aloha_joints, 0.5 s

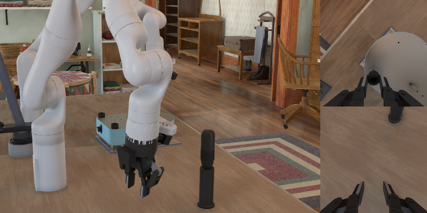R joints -65 33 4 103 -9 59 102, 234 -660 116, 0 27 -96, 48 -85 -24, 42. L joints 12 41 -29 82 21 62 0, 525 75 152, 0 0 -100, -71 -71 0, 26. Camera -65 -1671 565, 32 92 -24, 94 -33 1
[0.216, 0.721, -0.500, 1.423, 0.366, 1.089, 0.007, 0.30, -1.132, 0.576, 0.065, 1.796, -0.162, 1.037, 1.786, 0.49]

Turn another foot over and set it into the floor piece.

[0.216, 0.721, -0.500, 1.422, 0.366, 1.090, 0.007, 0.27, -1.201, 0.615, 0.116, 1.819, -0.112, 0.762, 1.835, 0.49]
